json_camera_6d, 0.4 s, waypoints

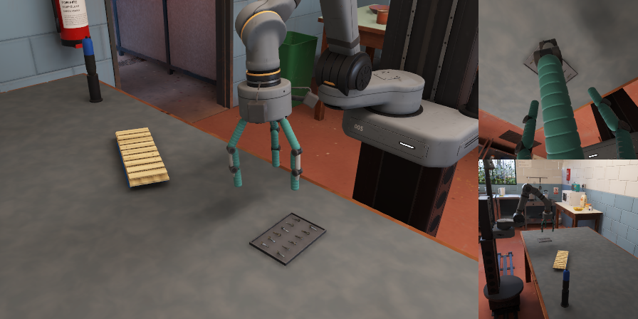R 62 38 906, 8 91 40, -70 -24 68, 117. Base. Camera 612, 1 -87 -49
{"arm": {"position": [0.062, 0.038, 0.906], "rotation": [-0.713, 0.336, -0.615, -0.696, -0.238, 0.677], "gripper": 0.117}, "base": [0.000, 0.000, 0.000]}

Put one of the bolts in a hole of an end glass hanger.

{"arm": {"position": [0.103, 0.050, 0.880], "rotation": [-0.668, 0.360, -0.651, -0.739, -0.218, 0.638], "gripper": 0.117}, "base": [0.000, 0.000, 0.000]}
